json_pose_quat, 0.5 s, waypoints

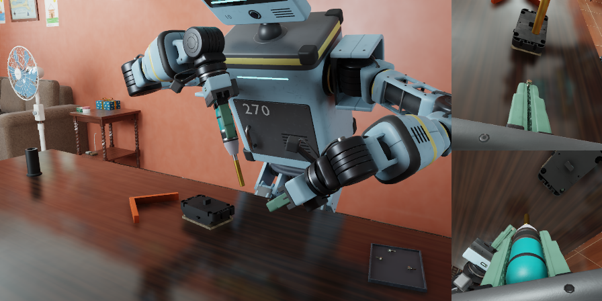R 498 103 226, 5 35 -94, -69 -67 -28, 35. L 512 228 90, -13 -78 -61, -99 14 3, 2. Base. Camera 1237 604 414, -80 -55 -25, -57 82 -1
{"right": {"position": [0.498, 0.103, 0.226], "rotation": [0.172, -0.913, 0.368, 0.044], "gripper": 0.035}, "left": {"position": [0.512, 0.228, 0.090], "rotation": [0.343, 0.593, -0.672, 0.279], "gripper": 0.002}, "base": [0.000, 0.000, 0.000]}

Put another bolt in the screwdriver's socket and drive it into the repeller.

{"right": {"position": [0.498, 0.103, 0.227], "rotation": [0.173, -0.912, 0.368, 0.044], "gripper": 0.000}, "left": {"position": [0.506, 0.164, 0.093], "rotation": [0.379, 0.561, -0.661, 0.322], "gripper": 0.000}}
